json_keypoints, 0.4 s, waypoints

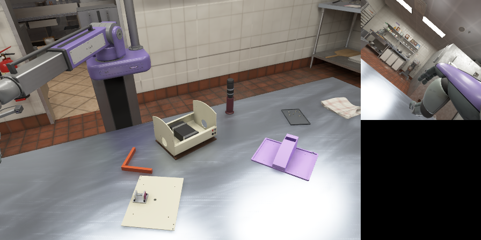R 799 -407 294, 64 4 -77, 76 6 64, 54, tips 15 13 122, 24 82 123, 6 82 123, -9 31 78, -18 32 70. Base. Camera 1472 -76 711, -80 26 -53, 35 94 -6
{"arm": {"points": [722.4, -411.9, 385.6, 771.3, -408.7, 270.1, 827.5, -404.3, 317.4], "thumb": [15.3, 13.5, 122.3], "index": [23.7, 81.8, 122.9], "middle": [6.3, 82.3, 122.9], "ring": [-8.6, 31.3, 78.4], "little": [-18.2, 31.8, 70.4]}, "base": [0.0, 0.0, 0.000]}

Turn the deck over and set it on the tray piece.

{"arm": {"points": [760.0, -292.8, 321.3, 787.2, -289.0, 198.9, 843.7, -259.5, 234.1], "thumb": [15.3, 14.0, 122.4], "index": [23.7, 81.3, 122.9], "middle": [6.3, 82.4, 122.9], "ring": [-8.6, 31.1, 77.9], "little": [-18.2, 32.2, 70.1]}, "base": [0.0, -0.1, 0.000]}
